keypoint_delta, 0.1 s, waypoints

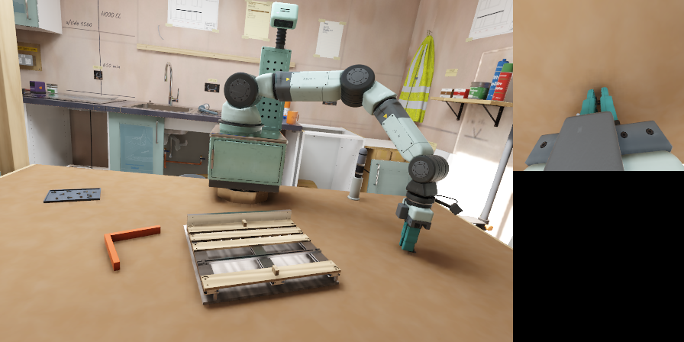R 468 381 750, 0 100 1, 16 -1 99, 12. Camera 1160, 3 27 96, 99 -11 0

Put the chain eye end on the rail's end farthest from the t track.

R499487501502499503502500494
